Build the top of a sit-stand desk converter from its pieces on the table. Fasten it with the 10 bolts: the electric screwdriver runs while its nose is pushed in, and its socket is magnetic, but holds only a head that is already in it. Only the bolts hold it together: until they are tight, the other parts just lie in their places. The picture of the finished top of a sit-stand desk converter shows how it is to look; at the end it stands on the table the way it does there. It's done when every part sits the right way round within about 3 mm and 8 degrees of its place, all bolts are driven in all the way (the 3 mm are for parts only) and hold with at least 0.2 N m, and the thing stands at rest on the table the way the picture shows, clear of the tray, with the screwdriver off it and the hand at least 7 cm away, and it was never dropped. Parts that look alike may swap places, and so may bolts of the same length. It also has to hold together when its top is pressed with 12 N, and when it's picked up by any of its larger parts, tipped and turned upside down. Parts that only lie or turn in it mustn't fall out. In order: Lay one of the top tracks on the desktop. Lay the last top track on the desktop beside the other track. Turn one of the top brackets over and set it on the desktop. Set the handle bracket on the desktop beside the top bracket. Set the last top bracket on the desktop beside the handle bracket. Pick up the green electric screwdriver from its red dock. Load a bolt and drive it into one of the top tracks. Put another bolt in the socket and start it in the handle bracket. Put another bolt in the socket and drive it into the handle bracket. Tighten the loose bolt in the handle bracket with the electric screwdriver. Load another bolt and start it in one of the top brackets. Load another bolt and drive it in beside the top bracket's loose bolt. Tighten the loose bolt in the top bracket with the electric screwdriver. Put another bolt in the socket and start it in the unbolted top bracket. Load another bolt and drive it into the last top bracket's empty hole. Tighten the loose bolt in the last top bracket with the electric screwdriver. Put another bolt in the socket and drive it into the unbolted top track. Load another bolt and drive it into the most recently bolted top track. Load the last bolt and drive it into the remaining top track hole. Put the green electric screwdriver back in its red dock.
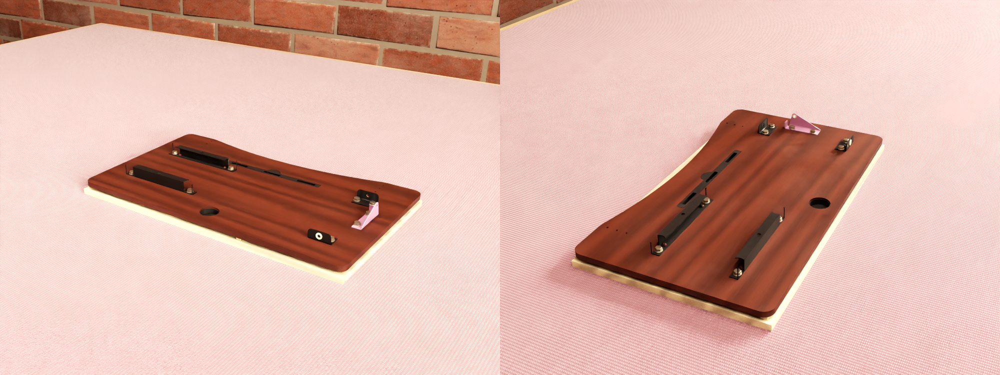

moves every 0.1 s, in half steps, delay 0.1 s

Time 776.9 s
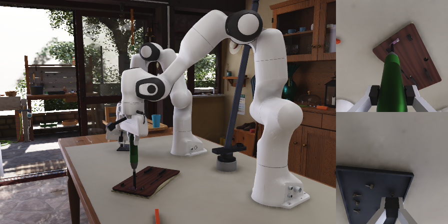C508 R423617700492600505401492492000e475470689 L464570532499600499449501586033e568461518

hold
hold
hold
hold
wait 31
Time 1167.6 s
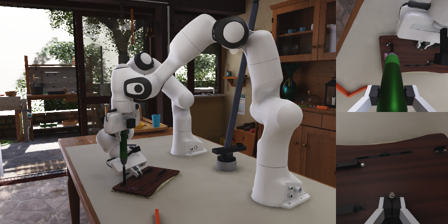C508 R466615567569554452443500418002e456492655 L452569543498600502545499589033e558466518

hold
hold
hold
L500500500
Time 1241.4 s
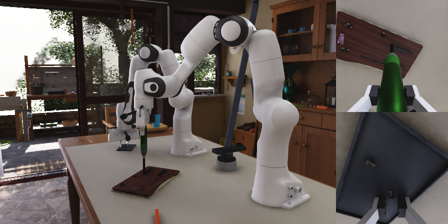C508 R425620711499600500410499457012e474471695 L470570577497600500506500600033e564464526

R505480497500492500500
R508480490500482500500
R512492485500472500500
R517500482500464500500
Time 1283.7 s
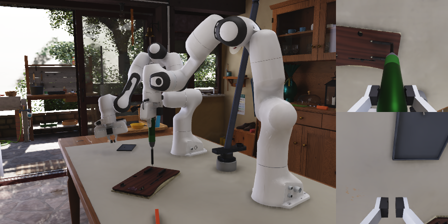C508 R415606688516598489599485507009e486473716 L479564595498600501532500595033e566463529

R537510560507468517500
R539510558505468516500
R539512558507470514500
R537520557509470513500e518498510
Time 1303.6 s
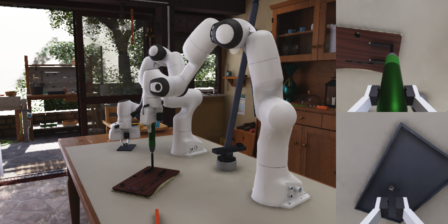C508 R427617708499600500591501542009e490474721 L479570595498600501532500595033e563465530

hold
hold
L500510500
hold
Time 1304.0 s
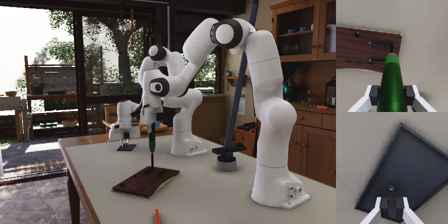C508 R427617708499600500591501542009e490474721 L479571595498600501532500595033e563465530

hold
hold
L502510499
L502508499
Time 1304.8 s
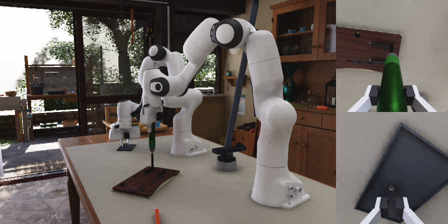C508 R427617708499600500591501542009e490474721 L479570595498600501532500595033e563464530

L500498500
hold
hold
hold
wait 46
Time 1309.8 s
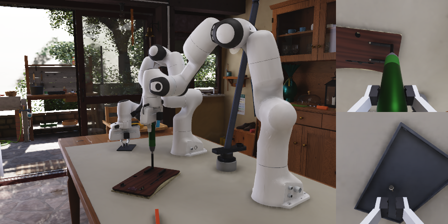C508 R427617708499600500591501542009e490474721 L479570595498600501532500595033e563464530

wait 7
R500500500500498500500
R500502500500490500500
R501504502500484500500
R501508502500478500500
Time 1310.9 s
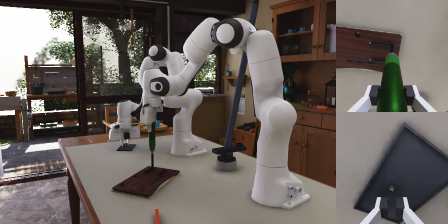C508 R427617708499600500588501548009e490474721 L479570595498600501532500595033e563464530

R501508502500478500500
R503506501500482500500
R503504501500488500500
R500504500
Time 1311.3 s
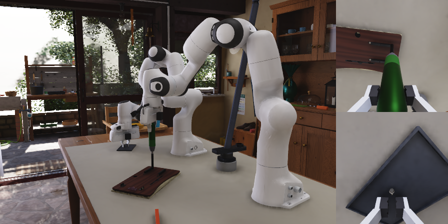C508 R427619708499600500580501560009e489476723 L479570595498600501532500595033e563464530

R500504500
R500504500
R500504500
R500504500
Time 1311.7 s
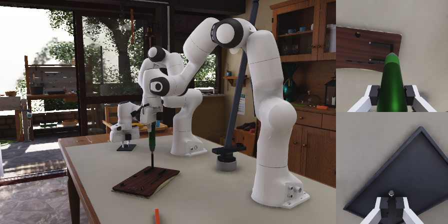C508 R427619708499600500580501560009e489476723 L479570595498600501532500595033e563464530

R500504500
hold
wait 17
R500500500500500500491
hold
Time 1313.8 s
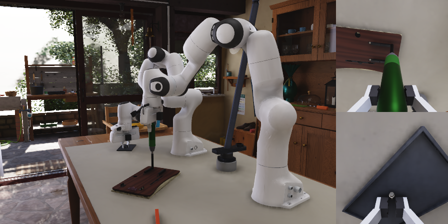C508 R427620708499600500580501560009e488477724 L479570595498600501532500595033e563464530

hold
hold
hold
hold
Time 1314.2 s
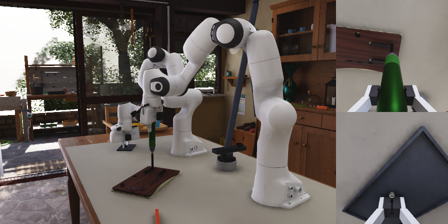C508 R427620708499600500580501560002e488477724 L479570595498600501532500595033e563464530

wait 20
R500490500
R500466500
R496448493499504498500
R485450474497516495500
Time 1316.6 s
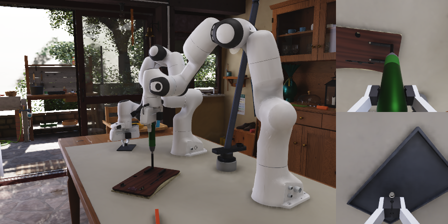C508 R427614707499600500581501559002e492472719 L479570595498600501532500595033e563464530

R477462455494526492500
R472472447495532489500
R470478443495534489500e488500493 L500498500
R469482442495532489500
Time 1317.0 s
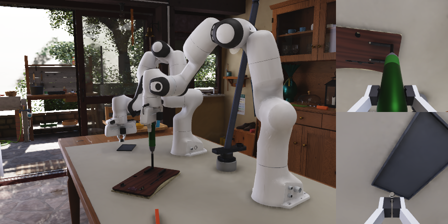C508 R422607697506600496592496539002e492469715 L479570595498600501532500595033e563464530

R470484443495532489500
R470484443497534488500
R473484441497534488500
R479486439497532488500
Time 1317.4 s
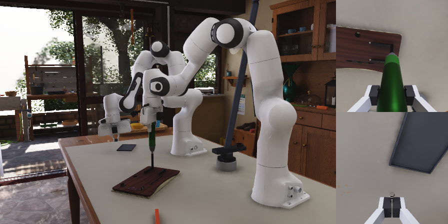C508 R416604686513599491598489518002e489470713 L479570595498600501532500595033e563464530

R484488439498532487500
R488490438500532486500
R494492437499532484500
R499496436499534484500
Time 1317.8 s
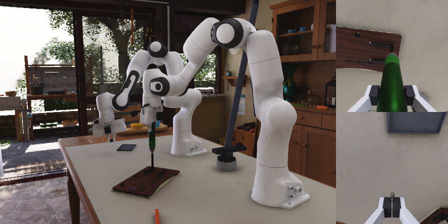C508 R413602671522597486597477490002e482472710 L479570595498600501532500595033e563464530

R506500436500534486500
R510500436502532484500
R512498435502530484500
R514500434503530483500
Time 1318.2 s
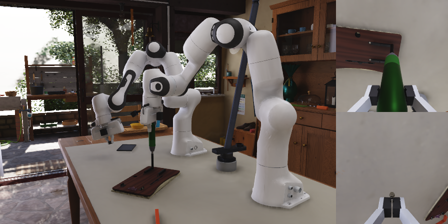C508 R415602657529594480588466466002e478473706 L479570595498600501532500595033e563464530

R514500434503532483500
R512500435504532481500e475512490
R512498435504530481500
R514500434504530481500
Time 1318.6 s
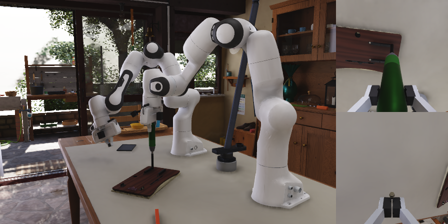C508 R418601643537590475571456445002e473475703 L479570595498600501532500595033e563464530

R513500432505530482500
R511498433507530481500
R511498433507528481500
R512500435508528480500
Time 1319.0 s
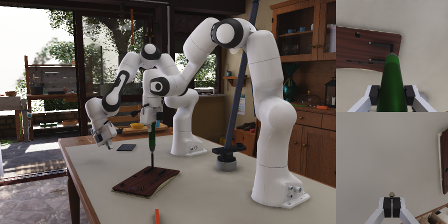C508 R421601628543585471550451429002e467477698 L479570595498600501532500595033e563464530

R514500434507528478500
R513498432508528480500e473518482
R514500434510528479500
R514498434510528479500
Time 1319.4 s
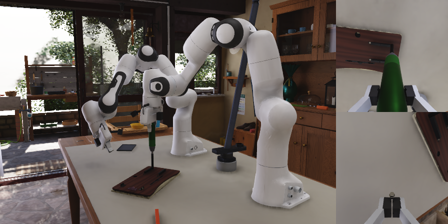C508 R424601614550580467524450417002e462481693 L479570595498600501532500595033e563464530

R516498434509528477500
R519498437509526477500
R525502440511524476500
R527502444512526478500
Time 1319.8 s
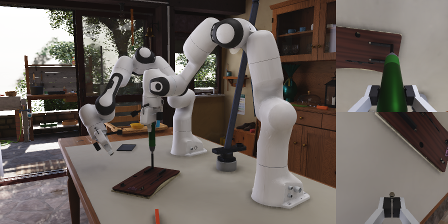C508 R429601600556574462498456410002e458484687 L479570595498600501532500595033e563464530

R531504446512526478500
R535504448513524477500
R542506451512522475500
R547506455512522475500e487514484
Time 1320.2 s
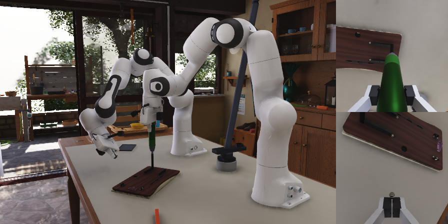C508 R436602589561567459474467409002e455487682 L479570595498600501532500595033e563464530

R551508457515522476500
R552508456515522476500
R552510456515522476500
R551510457514522474500 L500498500
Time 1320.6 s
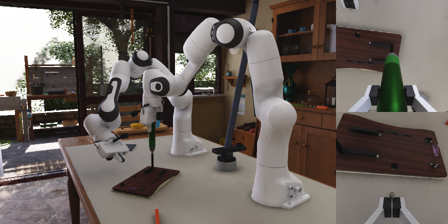C508 R447604579566560455454485413002e453490677 L479570595498600501532500595033e563464530

R552516456513518477500
R548530461511512483500
R543540467507506488500
R532542476e479538483
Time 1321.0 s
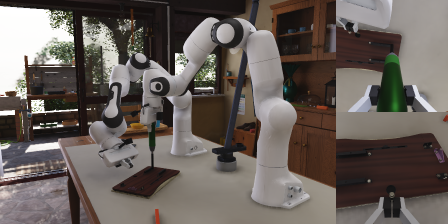C508 R458609571570555453445499417002e449496671 L479570595498600501532500595033e563464530

R522534486500502500500
R510520493
R503508498
R498504501
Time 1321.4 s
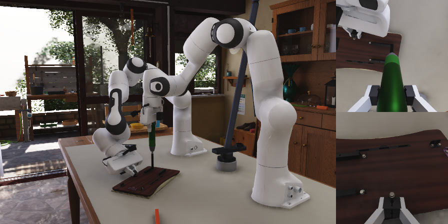C508 R461614569569554453444499417002e447500669 L479570595498600501532500595033e563464530

R500506500
R500506500
R501504502 L500496500
R501504502 L500488500
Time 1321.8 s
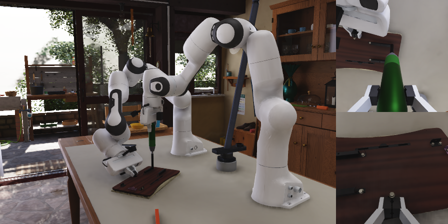C508 R461615569569555453444499417002e447501669 L479570595498600501532500595033e563464530

L500478500
L500466500
L500454500
L498430501
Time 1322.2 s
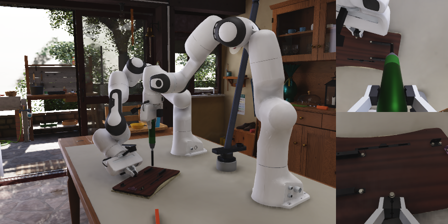C508 R461615569569554453444499417002e447501669 L479563595498600501532500595033e567463529

R501500502 L497414507
R501488502 L493408519
R498472504 L488418539
R488460515 L480438564
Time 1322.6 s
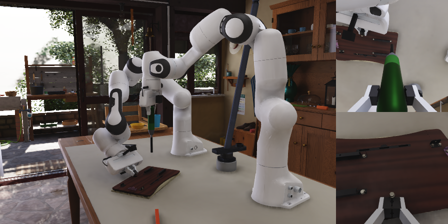C508 R461613569569554452444499417002e447500670 L478547598498600501532500595033e571461529

R490460533498500497500 L476464573
R507468558495500489500 L479482562
R523476578490500485500 L485492543
R530478586489500483500 L493496522
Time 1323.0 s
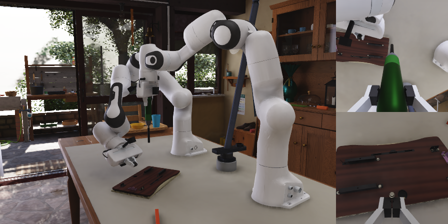C508 R462605581571549450443499418002e451492680 L473540612498600501532500595033e562466533

R531478587488500482500e515488574
R531478587488498482500 L499498498
R528480587491498482500
R529480584492498484500
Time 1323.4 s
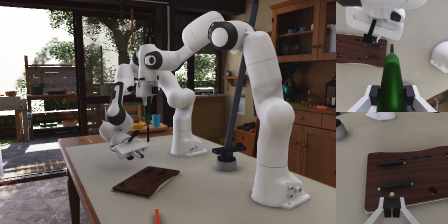C508 R467601597576538447443499418002e454489691 L473540613498600501532500595033e561466533

R525484577490498485500 L500498500
R521488561491498487500
R515490541494498492500e512498528
R506494520
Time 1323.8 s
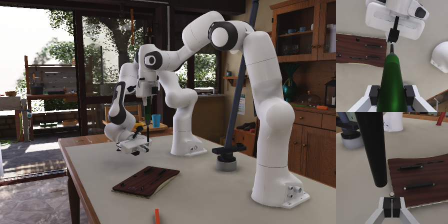C508 R472598612579527445443499418002e460486702 L473540613498600501532500595033e561466533

hold
hold
hold
hold
R500500500 L500498500
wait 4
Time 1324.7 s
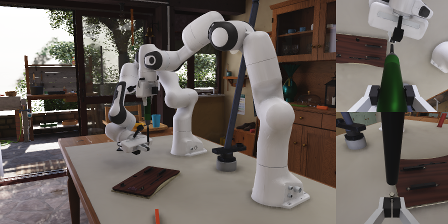C508 R472598613580527446444499417002e461486703 L473540613498600501532500595033e561466533

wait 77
R500494500 L500498500500490500500
R500486500 L500498500500476500500
R500480500 L500498500500468500500
R503478501 L500496500500468500500
R501484502501500497500 L500496500500468500500
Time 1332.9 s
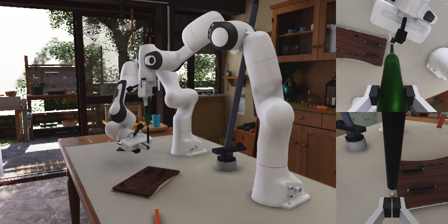C508 R472595613579527446444500417002e464483702 L473540613498600501514500599033e562466534

L500498500501468502500
R497498499 L500500500500468500500
L500498500500468500500
R500500500 L500498500500468500500
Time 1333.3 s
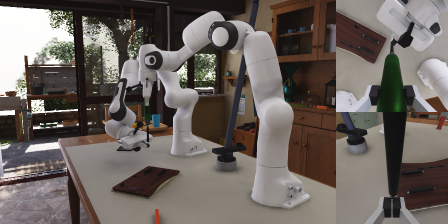C508 R472593613580526446444500417002e464482702 L473540613498600500489500599033e562466534

L500496500500468500500
L500498500500478500500
L500498500
hold
